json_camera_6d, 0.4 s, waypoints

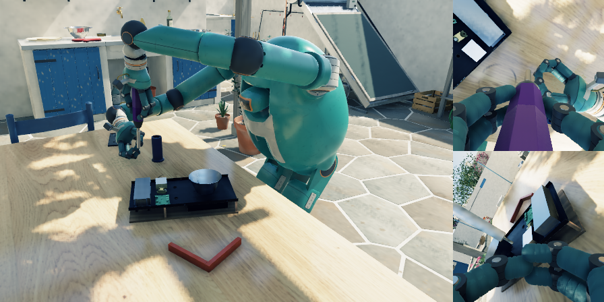R -297 3 1195, 49 58 -65, -61 76 21, 0, tips 0 -5 129, 12 3 130, -12 3 130. L -267 -118 1087, -12 79 60, -82 -42 40, 23, tips 0 20 145, 12 -20 146, -12 -20 146. Base. Camera 590, 1 -92 -39
{"right": {"position": [-0.297, 0.003, 1.195], "rotation": [-0.617, -0.293, -0.730, -0.615, 0.759, 0.214], "gripper": 0.000, "thumb": [0.000, -0.005, 0.129], "index": [0.012, 0.003, 0.130], "middle": [-0.012, 0.003, 0.130]}, "left": {"position": [-0.267, -0.118, 1.087], "rotation": [-0.566, 0.442, -0.696, -0.816, -0.421, 0.396], "gripper": 0.023, "thumb": [0.000, 0.020, 0.145], "index": [0.012, -0.020, 0.146], "middle": [-0.012, -0.020, 0.146]}, "base": [0.000, 0.000, 0.000]}

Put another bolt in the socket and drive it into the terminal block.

{"right": {"position": [-0.335, -0.028, 1.262], "rotation": [-0.417, -0.359, -0.835, -0.780, 0.613, 0.125], "gripper": 0.004, "thumb": [0.000, -0.011, 0.130], "index": [0.012, 0.010, 0.131], "middle": [-0.012, 0.009, 0.131]}, "left": {"position": [-0.226, -0.071, 1.041], "rotation": [-0.557, 0.366, -0.746, -0.830, -0.284, 0.480], "gripper": 0.008, "thumb": [0.000, 0.007, 0.140], "index": [0.012, -0.008, 0.142], "middle": [-0.012, -0.010, 0.143]}, "base": [0.000, 0.000, 0.000]}
